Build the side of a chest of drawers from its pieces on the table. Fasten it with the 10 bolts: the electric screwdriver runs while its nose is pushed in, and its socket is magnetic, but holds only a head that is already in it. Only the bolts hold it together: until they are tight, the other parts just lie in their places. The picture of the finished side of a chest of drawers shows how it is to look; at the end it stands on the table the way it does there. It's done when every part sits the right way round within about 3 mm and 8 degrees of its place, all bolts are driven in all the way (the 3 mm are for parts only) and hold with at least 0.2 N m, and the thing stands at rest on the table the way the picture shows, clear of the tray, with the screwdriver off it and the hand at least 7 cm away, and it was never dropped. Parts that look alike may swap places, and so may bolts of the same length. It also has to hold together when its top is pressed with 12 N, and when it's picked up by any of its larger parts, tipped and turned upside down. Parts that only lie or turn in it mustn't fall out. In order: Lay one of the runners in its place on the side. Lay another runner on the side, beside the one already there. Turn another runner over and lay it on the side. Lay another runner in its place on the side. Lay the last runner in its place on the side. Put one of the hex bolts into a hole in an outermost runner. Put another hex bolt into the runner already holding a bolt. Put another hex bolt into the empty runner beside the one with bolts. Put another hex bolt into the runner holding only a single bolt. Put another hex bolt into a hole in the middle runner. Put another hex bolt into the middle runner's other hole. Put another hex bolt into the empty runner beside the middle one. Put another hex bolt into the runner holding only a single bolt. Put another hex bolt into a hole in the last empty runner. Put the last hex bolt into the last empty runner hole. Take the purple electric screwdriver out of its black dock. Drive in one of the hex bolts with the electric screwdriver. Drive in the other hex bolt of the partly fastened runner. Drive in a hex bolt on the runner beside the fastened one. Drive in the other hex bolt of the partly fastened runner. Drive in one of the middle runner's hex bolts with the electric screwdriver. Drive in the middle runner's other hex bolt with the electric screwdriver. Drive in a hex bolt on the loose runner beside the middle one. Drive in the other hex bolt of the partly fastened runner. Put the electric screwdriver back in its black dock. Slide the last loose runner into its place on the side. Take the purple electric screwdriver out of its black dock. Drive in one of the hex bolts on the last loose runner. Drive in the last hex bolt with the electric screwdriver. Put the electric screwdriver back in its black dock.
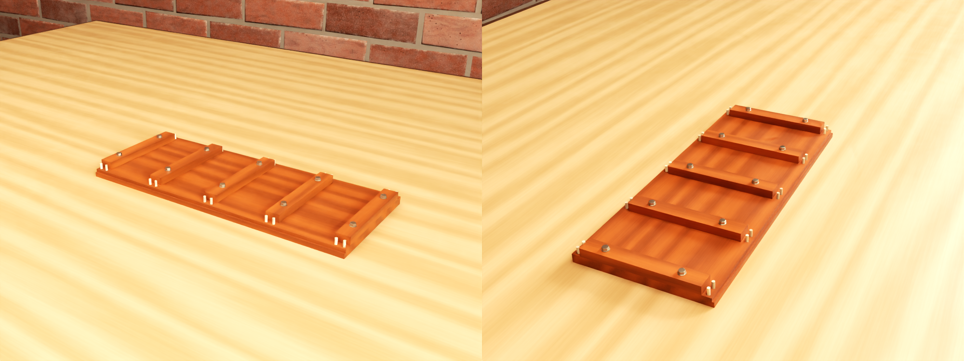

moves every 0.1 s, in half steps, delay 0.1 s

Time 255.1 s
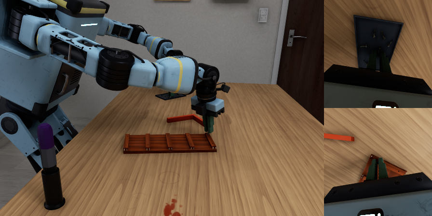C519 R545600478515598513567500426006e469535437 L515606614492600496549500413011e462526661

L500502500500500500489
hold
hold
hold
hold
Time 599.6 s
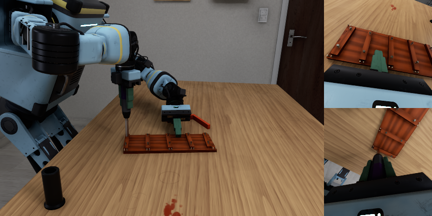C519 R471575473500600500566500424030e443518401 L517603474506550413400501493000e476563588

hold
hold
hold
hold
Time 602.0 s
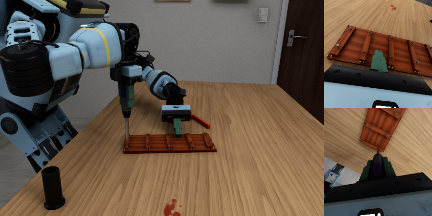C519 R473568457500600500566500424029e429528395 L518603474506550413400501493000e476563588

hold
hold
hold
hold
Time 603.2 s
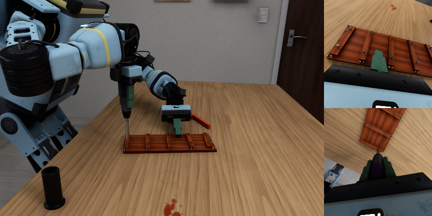C519 R473568457500600500565500424029e429528395 L518603474506550413400501493000e476563588

hold
hold
hold
hold
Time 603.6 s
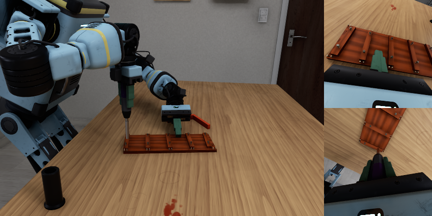C519 R473568457500600500565500424029e429528395 L518603474506550413400501493000e476563588

hold
hold
hold
hold
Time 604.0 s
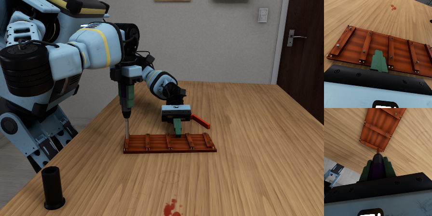C519 R473568457500600500565500424029e429528395 L518603474506550413400501493000e476563588

hold
hold
hold
hold
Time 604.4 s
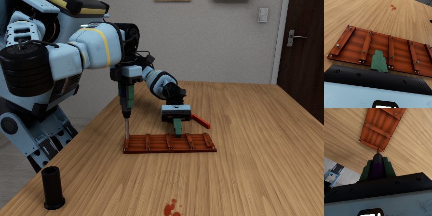C519 R473568457500600500565500424029e429528395 L518603474506550413400501493000e476563588

hold
hold
hold
hold
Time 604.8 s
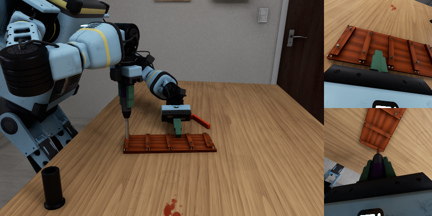C519 R473568457500600500565500424029e429528395 L518603474506550413400501493000e476563588

hold
hold
hold
hold
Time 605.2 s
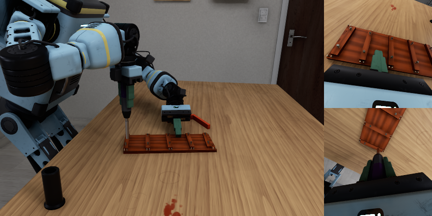C519 R473568457500600500565500424029e429528395 L518603474506550413400501493000e476563588

hold
hold
hold
hold
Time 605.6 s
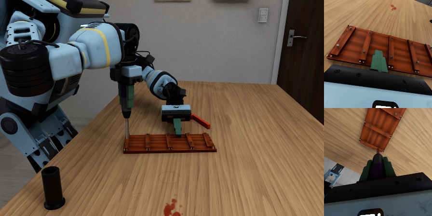C519 R473568457500600500565500424029e429528395 L518603474506550413400501493000e476563588

R502502498
R497504494
R495506493
R497508494
R497510496
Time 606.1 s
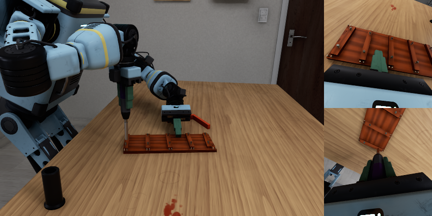C519 R472569456500600500565500424029e427528395 L518603474506550413400501493000e476563588

R500510498
R502508498
R502508500
R502510500
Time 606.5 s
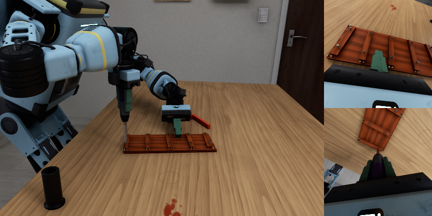C519 R472572456500600500566500424029e426528394 L518603474506550413400501493000e476563588

R502510500
R502512500
hold
hold
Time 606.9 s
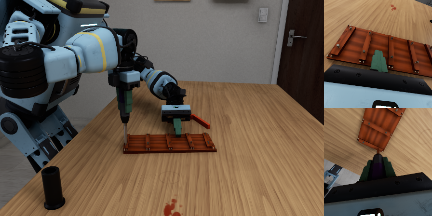C519 R472572456501600500565499424029e426529395 L518603474506550413400501493000e476563587

hold
R502508500
hold
R502508500
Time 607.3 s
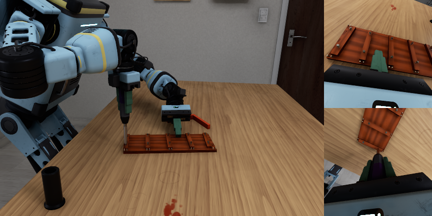C519 R472573456501600500565500424029e426529395 L518603474506550413400501493000e476563588

hold
R502510500
hold
hold
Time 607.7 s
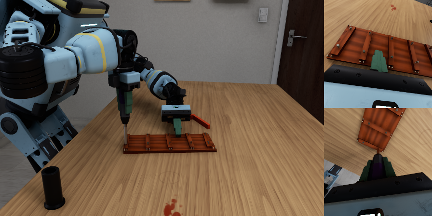C519 R472573456501600500566499424029e426529394 L518603474506550413400501493000e476563587

hold
R502508500
R502510500
hold
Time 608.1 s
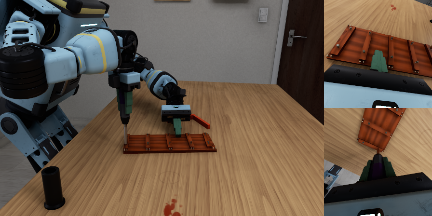C519 R472573456500600500565500424029e426529395 L517603474506550413400501493000e476563587

hold
hold
hold
R502510500
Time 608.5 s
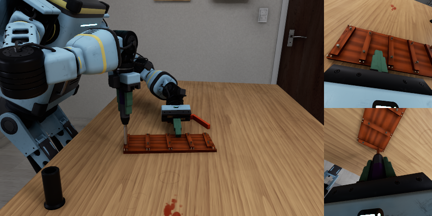C519 R472574456500600500565500424029e426529395 L517603474506550413400501493000e476563587

hold
hold
hold
hold
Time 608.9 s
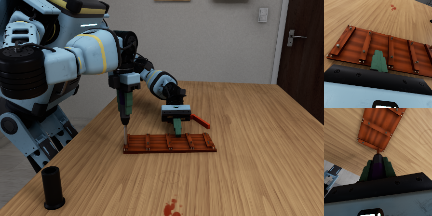C519 R472574456500600500565500424029e426529395 L517603474506550413400501493000e476563587

hold
R502510500
hold
hold
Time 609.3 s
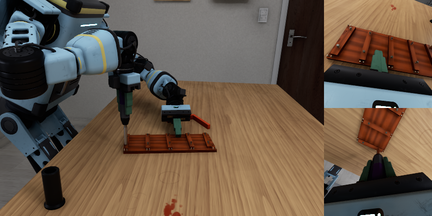C519 R472574456500600500565500424029e426529395 L517603474506550413400501493000e476563587

hold
hold
R502510500
hold
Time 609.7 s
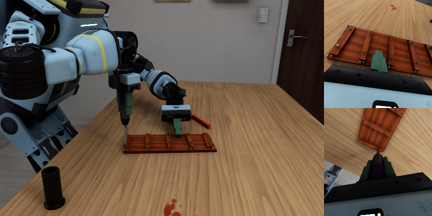C519 R472574456500600500565500424029e426529395 L517603474506550413400501493000e476563587

hold
hold
R502510500
hold
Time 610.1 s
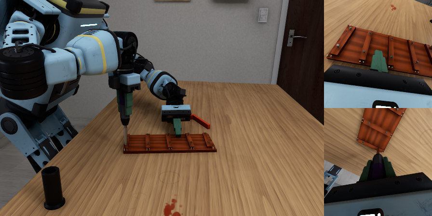C519 R472574456500600500565500424029e426529395 L517603474506550413400501493000e476563587

hold
hold
hold
R502510500
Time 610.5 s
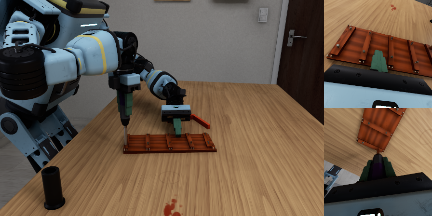C519 R472574456500600500565500424029e426530395 L517603474506550413400501493000e476563587

hold
hold
hold
hold
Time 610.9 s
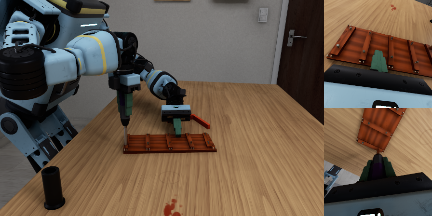C519 R472575456500600500565500424029e426530395 L517603474506550413400501493000e476563587

R502510500
hold
hold
hold
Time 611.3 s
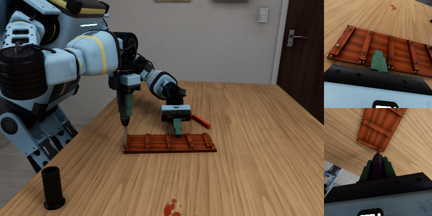C519 R472575456500600500566500425030e426530395 L517603474506550413400501493000e476563587

hold
hold
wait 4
Re487598531
hold
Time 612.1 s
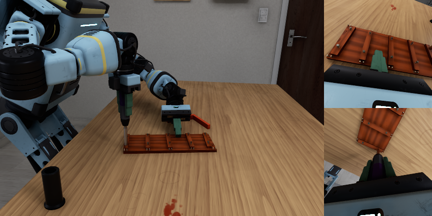C519 R472575456500600500566500425030e426534396 L517603474506550413400501493000e476563587

hold
hold
R502510500
hold
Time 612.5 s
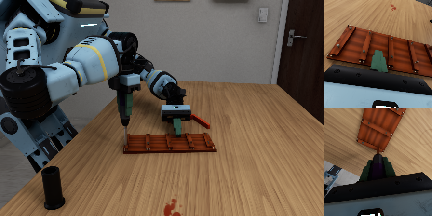C519 R472575456500600500565500424030e425542399 L517603474506550413400501493000e476563587

hold
hold
R502506500
R502500500e499492496
R502494500
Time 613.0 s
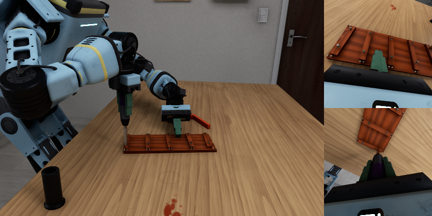C519 R472574456500600500565500424030e425541398 L517603474506550413400501493000e476563587

R502488500e503480493
R502482500
R502476500e507478493
R510482500e513480496
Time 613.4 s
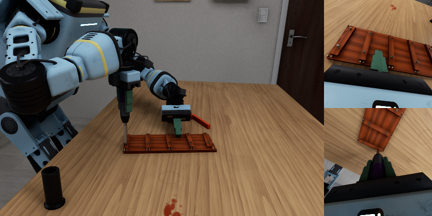C519 R472571456500600500565500424030e426537397 L518603474506550413400501493000e476563587

R529488501e523480502
R550492506e536478508
R570494508e551472514
R578494507
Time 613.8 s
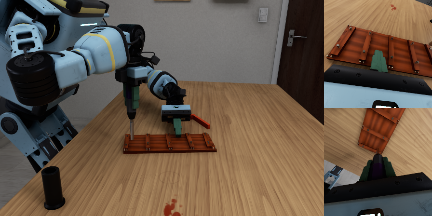C519 R481569457500600500565500424030e434532399 L518603474506550413400501493000e476563587

R568492507e544488521
R547496504e529484513
R525502502
Re502490498
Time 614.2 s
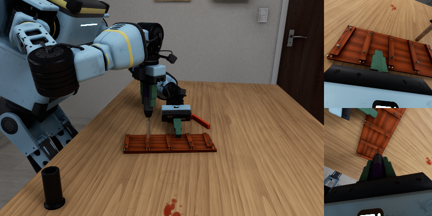C519 R492568458500600500565500424030e441530402 L518603474506550413400501493000e476563587

hold
hold
R502502500
hold
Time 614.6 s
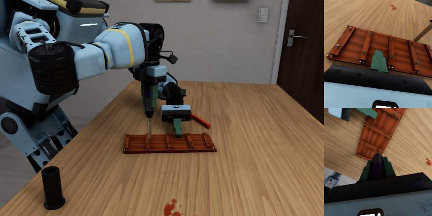C519 R492568458500600500565500424030e441529402 L518603474506550413400501493000e476563587

hold
hold
hold
hold
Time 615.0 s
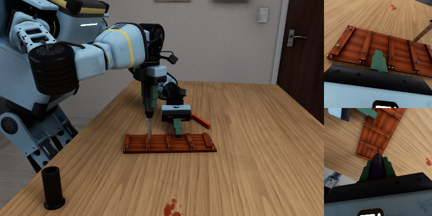C519 R492569458500600500565500424030e441529402 L518603474506550413400501493000e476563587

hold
hold
hold
hold
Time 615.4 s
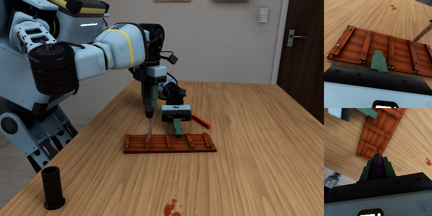C519 R492569458500600500565500424030e441529402 L518603474506550413400501493000e476563587

hold
hold
hold
hold
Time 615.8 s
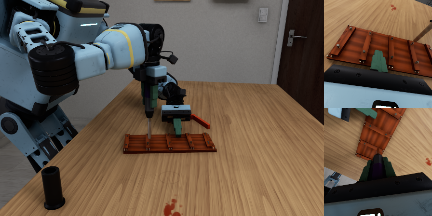C519 R492569458500600500565500424030e441529402 L518603474506550413400501493000e476563587

hold
hold
hold
hold
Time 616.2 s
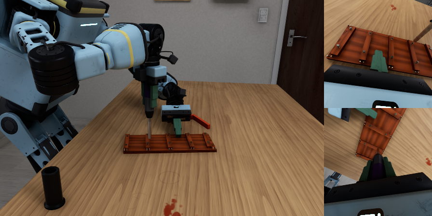C519 R492569458500600500565500424030e441529402 L518603474506550413400501493000e476563587

hold
hold
hold
hold
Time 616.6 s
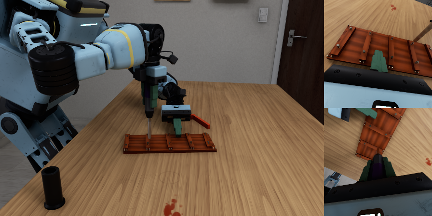C519 R492569458500600500565500424030e441529402 L518603474506550413400501493000e476563587

hold
hold
hold
hold
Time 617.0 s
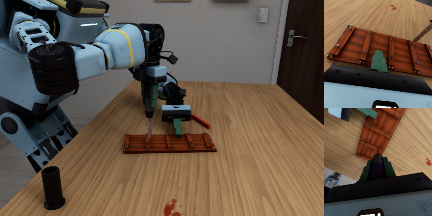C519 R492569458500600500565500424030e441529402 L518603474506550413400501493000e476563587

hold
hold
hold
hold
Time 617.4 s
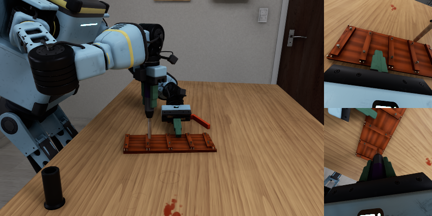C519 R492569458500600500565500424030e441529402 L518603474506550413400501493000e476563587

hold
hold
hold
R502502498
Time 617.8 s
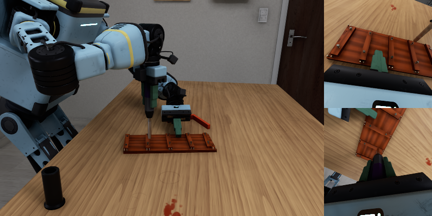C519 R492569458500600500565500424030e441529402 L518603474506550413400501493000e476563587

R497504494
R495508493
R497510492
R499510494
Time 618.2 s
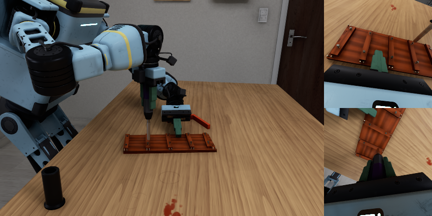C519 R491570457500600500565500424030e439529401 L518603474506550413400501493000e476563587

R502510498
R502512500
R502512500
R502512500
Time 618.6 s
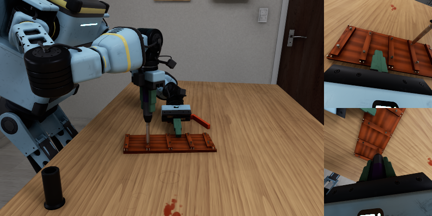C519 R491572457500600500565500424030e439530401 L518603474506550413400501493000e476563587

hold
hold
R502508498
R502510500
